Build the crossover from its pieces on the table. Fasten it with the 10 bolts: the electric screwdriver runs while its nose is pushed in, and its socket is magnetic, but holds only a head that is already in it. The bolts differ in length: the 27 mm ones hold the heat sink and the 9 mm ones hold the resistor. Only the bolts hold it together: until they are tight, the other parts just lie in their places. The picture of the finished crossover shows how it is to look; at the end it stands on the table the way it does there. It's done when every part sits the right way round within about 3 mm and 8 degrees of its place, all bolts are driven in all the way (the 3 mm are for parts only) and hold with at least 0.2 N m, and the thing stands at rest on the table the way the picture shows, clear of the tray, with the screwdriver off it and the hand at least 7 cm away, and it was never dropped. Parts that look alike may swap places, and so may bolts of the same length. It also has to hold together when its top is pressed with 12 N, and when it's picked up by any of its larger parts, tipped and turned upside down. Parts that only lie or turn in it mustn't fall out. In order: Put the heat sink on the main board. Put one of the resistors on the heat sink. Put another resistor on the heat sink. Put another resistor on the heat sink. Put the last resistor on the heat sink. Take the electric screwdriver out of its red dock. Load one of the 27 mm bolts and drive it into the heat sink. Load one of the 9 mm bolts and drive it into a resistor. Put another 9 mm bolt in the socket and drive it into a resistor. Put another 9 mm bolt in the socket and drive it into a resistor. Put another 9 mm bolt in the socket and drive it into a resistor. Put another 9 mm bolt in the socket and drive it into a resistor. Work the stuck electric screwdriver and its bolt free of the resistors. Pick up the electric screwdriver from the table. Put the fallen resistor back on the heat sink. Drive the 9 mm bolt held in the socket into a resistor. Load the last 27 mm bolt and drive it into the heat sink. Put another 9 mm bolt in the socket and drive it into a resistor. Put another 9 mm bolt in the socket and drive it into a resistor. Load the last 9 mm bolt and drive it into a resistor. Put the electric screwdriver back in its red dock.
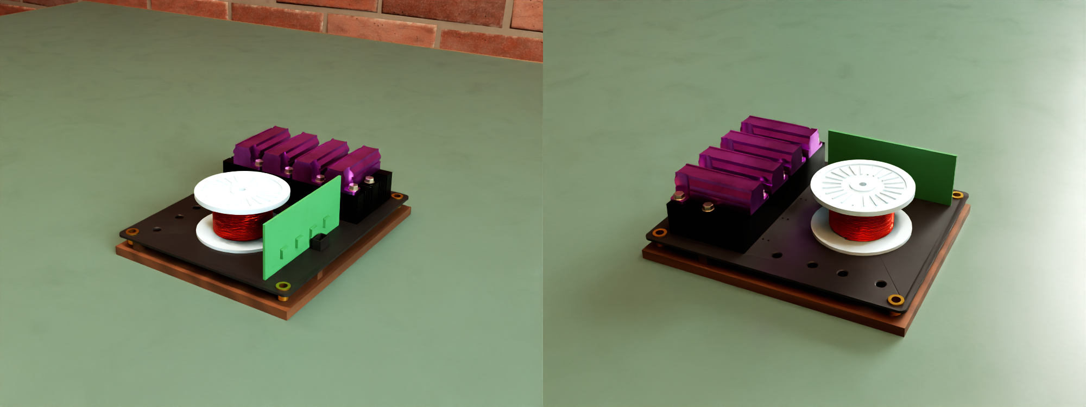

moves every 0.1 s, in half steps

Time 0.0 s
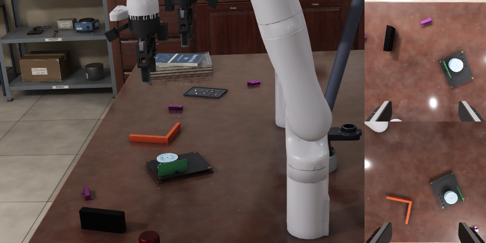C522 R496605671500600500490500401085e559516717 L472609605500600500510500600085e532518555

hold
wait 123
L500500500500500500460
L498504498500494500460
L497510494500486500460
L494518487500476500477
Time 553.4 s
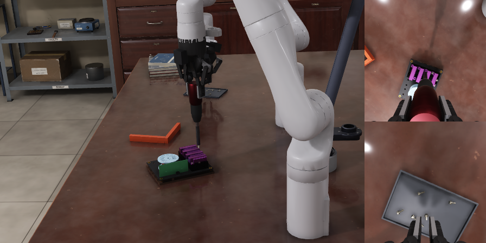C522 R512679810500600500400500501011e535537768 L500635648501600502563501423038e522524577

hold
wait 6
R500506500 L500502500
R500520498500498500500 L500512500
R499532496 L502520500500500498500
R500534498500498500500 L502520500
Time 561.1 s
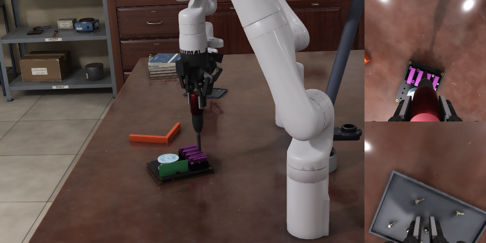C522 R512687809500600500400500500011e532541772 L500642647500600503563502423038e521525579

L502502498
L502494500
L500494500
hold
hold
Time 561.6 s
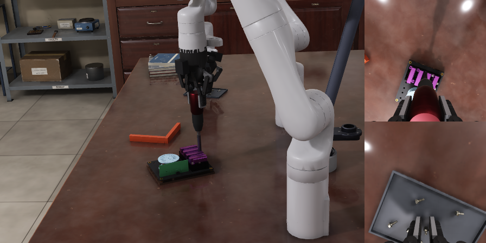C522 R512687809500600500400500500011e532541772 L500642647501600502563501423038e521525579

hold
hold
hold
hold
hold
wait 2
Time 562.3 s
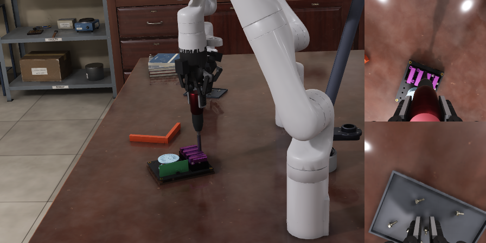C522 R512687809500600500400500500011e532541772 L500642647501600502563501423038e521525579

hold
hold
hold
hold
hold
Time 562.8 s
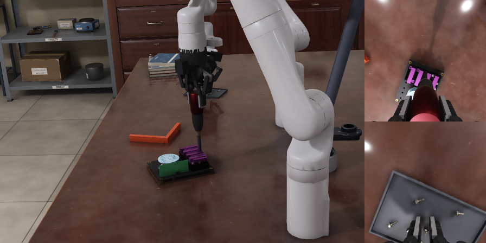C522 R512687809500600500400500500011e532541772 L500642647501600502563501423038e521525579

hold
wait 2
L500504500
L500510500
L500516500
L500516500
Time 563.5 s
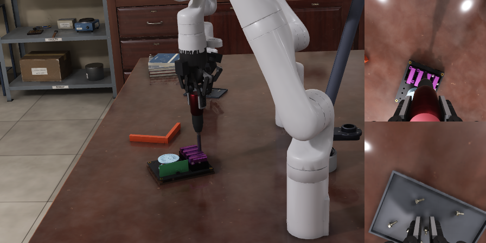C522 R512687809500600500400500500011e532541772 L500642647501600502563500423038e520525580

hold
hold
L502512498
hold
hold
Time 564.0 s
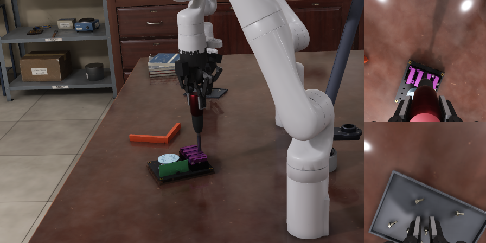C522 R512687809500600500400500500011e532541772 L500643647501600502563500423038e520526580

L502514500
R500502500500500500495 L500516500
L502518500
hold
L499518496
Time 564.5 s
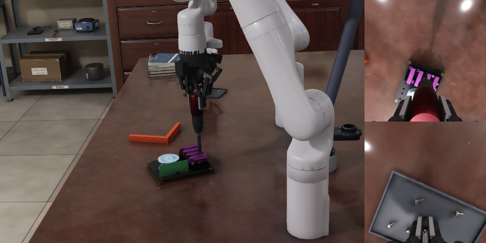C522 R512687809500600500400500500006e532541772 L500643647501600501563500423038e520526580

hold
R500502500500488500500
R498502500500472500500e519500515
R498502498500456500500e534500527
R496500499500446500500e548502537 L502518500
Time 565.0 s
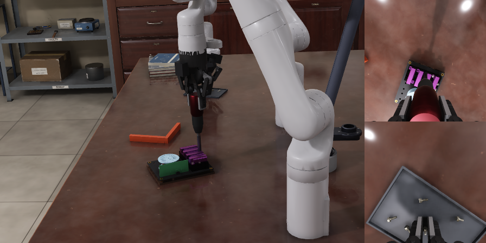C522 R511687809500600500403500477006e535541775 L500643647501600501564500423038e520526580

R498500500498446500500e550504539
R496500503500452500500e546506535 L500520498
R498500502500466500500
R496498501500484500505
hold
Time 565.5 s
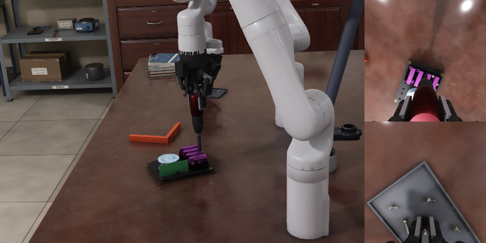C522 R511687809500600500414500449008e544542782 L500643647502600501564500423038e520526580

hold
R499500504e507502507
R495500509
R492500513
R488498514e508510515
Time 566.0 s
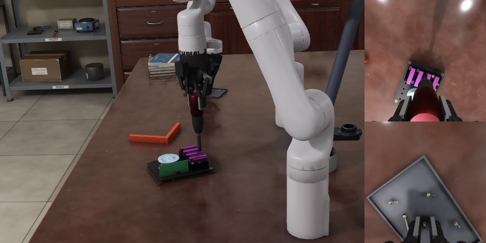C522 R510687811500600500414500449011e545543783 L500643647502600501563500423038e520526580

R491498518
R495500517
R494502511
R497500507500500500497
R500502500
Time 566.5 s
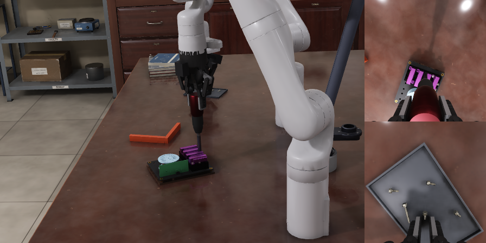C522 R508687814500600500414500449009e546544786 L500643647501600501563500423038e520526580

R500506500
hold
hold
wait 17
R500502500500500500495
hold
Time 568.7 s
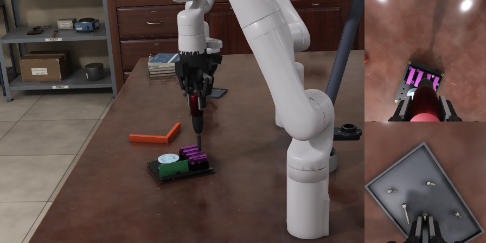C522 R508687814500600500414500449006e546545786 L500643647501600501563500423038e520526580

hold
hold
hold
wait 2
R502492498
R502482498
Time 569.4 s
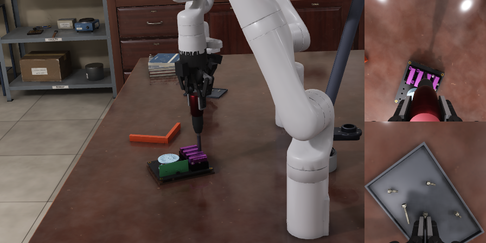C522 R508687814500600500414500449001e546545786 L500643647501600501563500423038e520526580

R498472500
R498472500
R498480500
hold
hold
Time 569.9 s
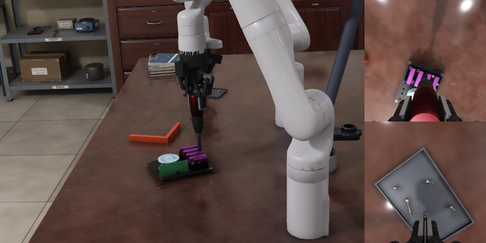C522 R508682814500600500414500449001e548542783 L500643647501600501563500423038e520526580

hold
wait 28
R500500498
R500498488498500498500
R498498474495500497500
R493496453493500495500
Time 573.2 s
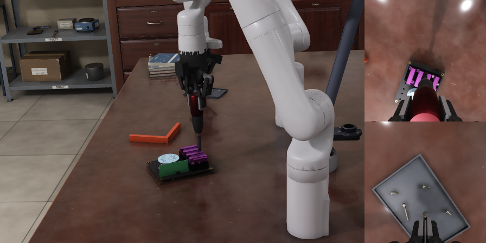C522 R508681811501600498414500449001e548541783 L500643647501600501563500423038e520526580

R489496431489498492500
R488496411486498490500
R491496398484498488500
R490494392484498488500
R486492393482498487500
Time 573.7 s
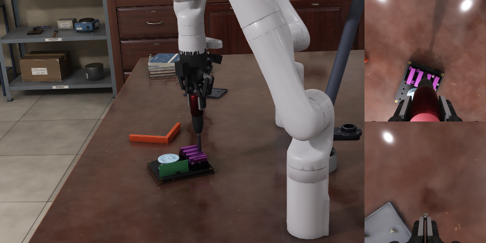C522 R505680785511598485415502448001e541540778 L500643647501600501563500423038e520526580

R486492397482498487500
R486492397482498487500e463506483
R484492393482496489500
R483492391482498489500
R486492393482498489500
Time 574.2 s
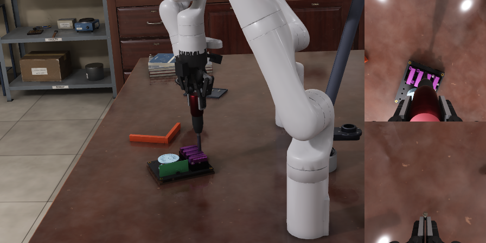C522 R501677758522593471416503446001e532541773 L500643647501600501563500423038e520526580

R484490395482498489500
R484490395482498489500
R482490394482498489500
R482492394482498489500e453524485
R482494396480498489500
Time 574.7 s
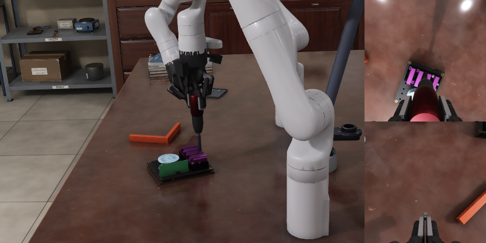C522 R496675730532585458417503444001e521546769 L500643647501600501563500423038e520526580

R484494395480498489500
R482494396482500489500
R484492395482500489500
R484490395482498489500
R484492395482498491500e450536479
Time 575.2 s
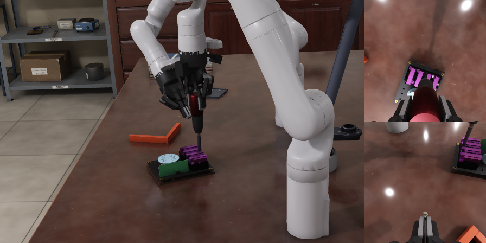C522 R492673703541573446419503442001e509554766 L500643647501600501563500423038e520526580

R486492395482498491500
R486494397482500489500
R486492395480500489500
R486492395480500489500
R484492397482500491500e455546468
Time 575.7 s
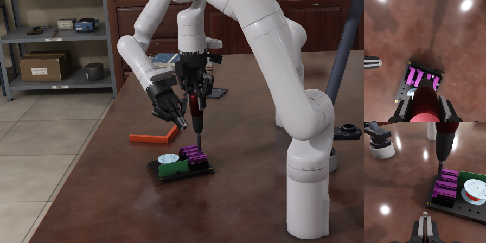C522 R488671675549559436420501441001e496566760 L500643647501600501563500423038e520526580

R487496403484500490500
R490500410487500492500
R497512428489500494500
R504518445491502497500
R509520466
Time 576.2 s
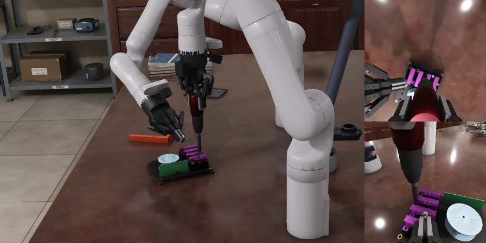C522 R487672657552550431420501440001e486578751 L500643647501600501563500423038e520526580

R507518483
R505514495
R504510499
hold
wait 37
L502518498
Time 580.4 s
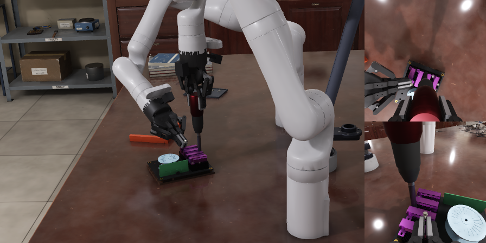C522 R488675654551550430420500441001e485580751 L500643647501600501563500423038e520526580

L502514498
L500508498
L500500498
L500488498
L500476498
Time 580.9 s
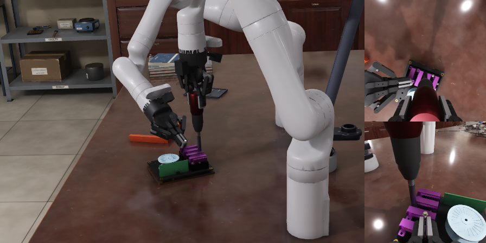C522 R488675654552550430420500441001e485580751 L500642647502600502563501423038e520525580

R500502502 L500460502
R499496504 L499440508500500502500
R497490509 L500436514505500503500
R492480515500500502500 L500434528509500507500
R491478524498498502500 L500442540511500508500
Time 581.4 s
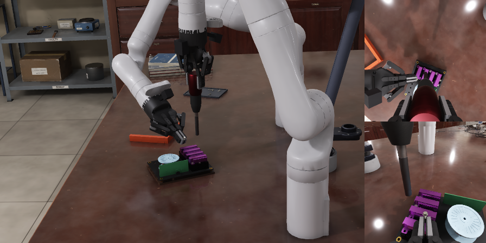C522 R487672657551550430420499441001e486578752 L500627651498600506563506423038e526522576

R491484534497498505500 L503456558518500513500
R496494541495496507500 L502476564521500515500
R499504547495496509500e515496530 L500500565521500515500
R504512550495496509500 L499522557518500513500
R504516552493496509500 L499538545516500512500
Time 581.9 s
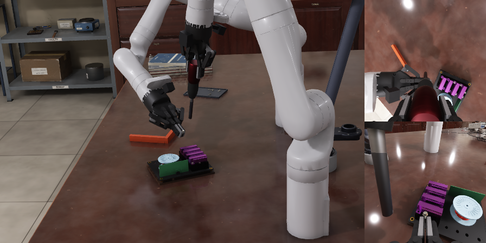C522 R487672667550551430422492439001e490576759 L500625666487597521562524425038e530521577

R504516552493496509500 L497540533511500508500
R506516552494496511500 L495536521
R506514552496496511500 L496526513504500501500
R505512548495496509500 L497518505502500502500
R502508538497496507500 L496510501
